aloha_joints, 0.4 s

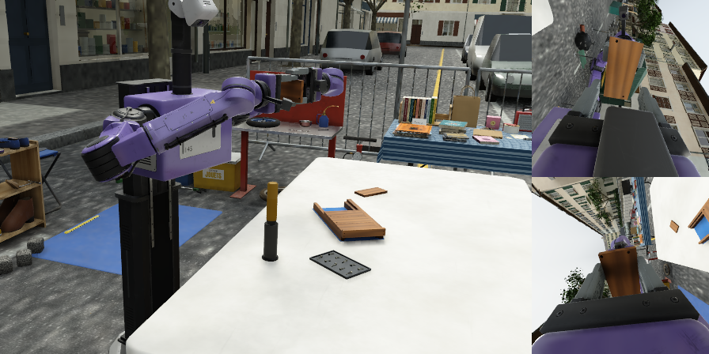R joints 81 56 123 108 137 49 28, 482 -48 1236, 8 100 -1, 0 -1 -100, 58. L joints 117 57 81 109 23 -50 25, 442 22 1238, -9 -100 0, 0 0 100, 70. Torso joints 691. Base. Camera 1192 -1225 1392, -53 80 -28, 83 56 3
[2.034, 0.996, 1.414, 1.904, 0.394, -0.878, 0.439, 0.75, 1.408, 0.974, 2.149, 1.880, 2.397, 0.858, 0.486, 0.62, 0.691, 0.000, 0.000, 0.000]

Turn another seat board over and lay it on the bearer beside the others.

[2.062, 1.073, 1.395, 1.947, 0.369, -0.864, 0.458, 0.75, 1.427, 0.894, 2.128, 1.834, 2.383, 0.871, 0.476, 0.51, 0.691, 0.000, 0.000, -0.060]
